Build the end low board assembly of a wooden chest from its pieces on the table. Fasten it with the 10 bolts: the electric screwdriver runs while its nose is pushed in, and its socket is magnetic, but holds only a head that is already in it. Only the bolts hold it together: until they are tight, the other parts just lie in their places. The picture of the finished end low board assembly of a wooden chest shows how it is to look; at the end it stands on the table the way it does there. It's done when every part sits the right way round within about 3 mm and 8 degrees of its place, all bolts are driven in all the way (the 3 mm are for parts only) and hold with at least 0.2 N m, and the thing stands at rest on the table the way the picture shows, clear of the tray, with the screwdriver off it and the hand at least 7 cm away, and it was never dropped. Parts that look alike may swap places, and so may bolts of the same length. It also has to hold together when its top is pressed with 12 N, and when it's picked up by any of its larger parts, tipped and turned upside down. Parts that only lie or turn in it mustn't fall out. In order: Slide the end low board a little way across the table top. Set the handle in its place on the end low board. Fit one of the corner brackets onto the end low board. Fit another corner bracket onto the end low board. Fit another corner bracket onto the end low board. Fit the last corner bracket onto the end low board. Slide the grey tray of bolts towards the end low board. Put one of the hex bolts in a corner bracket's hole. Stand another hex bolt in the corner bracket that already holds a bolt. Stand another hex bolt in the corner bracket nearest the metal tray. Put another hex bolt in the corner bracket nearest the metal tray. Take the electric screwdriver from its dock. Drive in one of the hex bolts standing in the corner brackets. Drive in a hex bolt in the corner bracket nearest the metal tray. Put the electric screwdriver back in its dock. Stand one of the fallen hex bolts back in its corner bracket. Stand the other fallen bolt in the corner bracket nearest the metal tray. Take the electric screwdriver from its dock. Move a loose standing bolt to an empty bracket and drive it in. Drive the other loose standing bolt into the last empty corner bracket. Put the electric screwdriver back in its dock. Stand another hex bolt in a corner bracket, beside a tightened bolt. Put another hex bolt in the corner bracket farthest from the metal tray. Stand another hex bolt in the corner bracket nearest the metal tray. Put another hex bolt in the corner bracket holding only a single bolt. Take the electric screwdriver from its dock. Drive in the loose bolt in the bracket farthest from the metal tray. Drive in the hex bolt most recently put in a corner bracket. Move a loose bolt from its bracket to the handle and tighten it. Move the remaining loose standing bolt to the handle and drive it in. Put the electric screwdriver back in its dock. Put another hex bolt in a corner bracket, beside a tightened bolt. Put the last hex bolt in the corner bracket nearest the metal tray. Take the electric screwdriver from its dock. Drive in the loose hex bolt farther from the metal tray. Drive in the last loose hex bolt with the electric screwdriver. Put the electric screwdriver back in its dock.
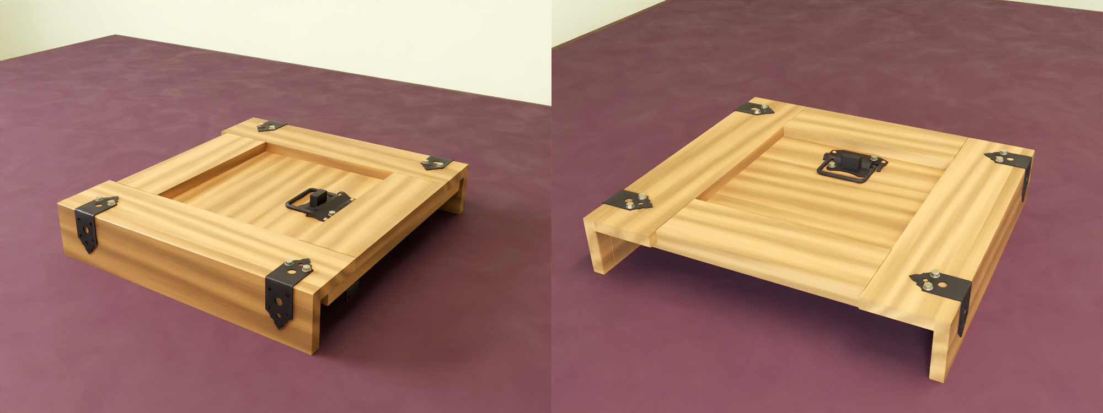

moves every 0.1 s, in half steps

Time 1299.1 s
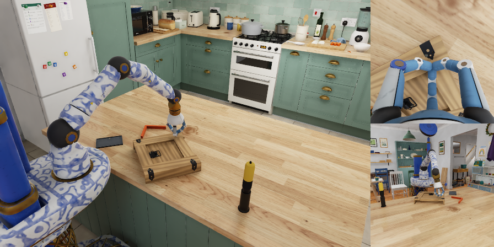C530 R492701571502598520582510444000t500491631i507504632m493504633e432588522

hold
hold
hold
Rm503497498
hold
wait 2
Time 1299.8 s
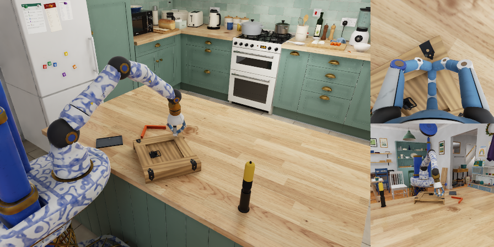C530 R492701571502598521582510444000t500491631i507504632m493504633e433588522

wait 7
Rm504498497
hold
R501500504t500503499
R502502511
R502502517
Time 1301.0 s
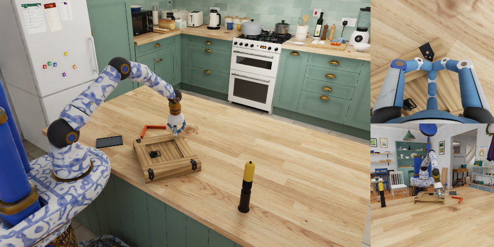C530 R492701572502598521582510444000t500492632i507504632m493504632e433589522

R502502520
R505504520i497497497m503497497
R505506517
R504506513
R501508507
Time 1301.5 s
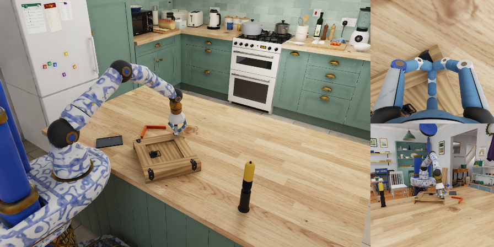C530 R493703576502598520582510444000t500492632i507504632m493504632e433593525

R501506501
hold
hold
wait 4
R499500501t500503498
R499502501
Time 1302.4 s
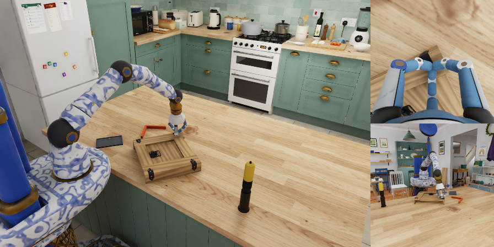C530 R493703577502598521582510444000t500492632i507504632m493504632e433593525

hold
hold
hold
hold
R500502500
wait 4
R497502500
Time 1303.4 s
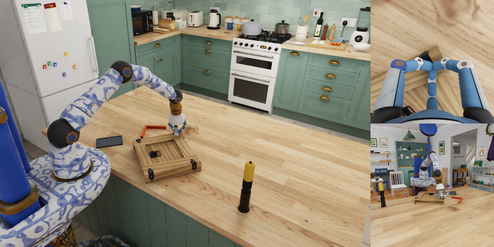C530 R493704577502598521582510444000t500492632i507504632m493504632e433594525

hold
R500502500
hold
R500504500
hold
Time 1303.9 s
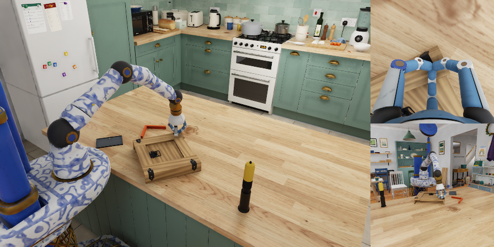C530 R493705577502598521582510444000t500492632i507504632m493504632e434594525

R501502499
R500500500
hold
hold
hold
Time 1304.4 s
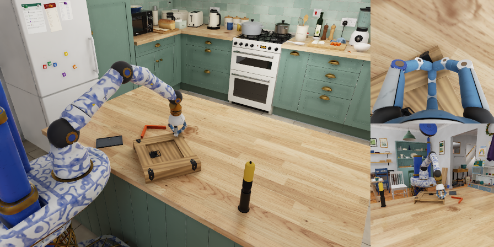C530 R493705577502598521582510444000t500492632i507504632m493504632e434594525

hold
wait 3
R501500499
R500500497
R502500496
Rm504498497
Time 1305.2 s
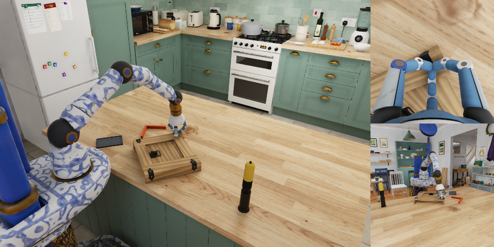C530 R493705576502598521582510444000t500492632i507503631m493503633e434594525

R503500500i497498498
hold
R501502501
R500502500
hold
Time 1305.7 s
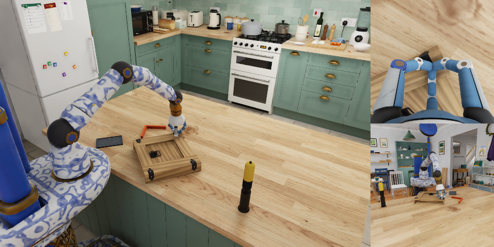C530 R493705577502598521582510444000t500492632i507503631m493503633e434594525

R499500499
hold
R499502499
hold
R500500497
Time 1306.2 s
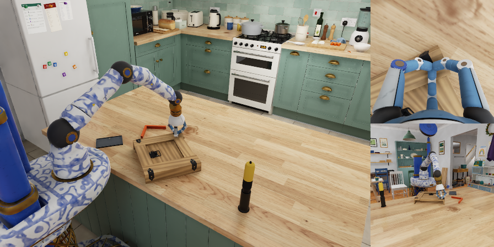C530 R493705576502598521582510444000t500492632i507503632m493504632e434594525

R501500499
hold
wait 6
Rt500501499i498499499m502499498
Rt500501500i499500500m501500500
Rt500499500i501501500m499501500
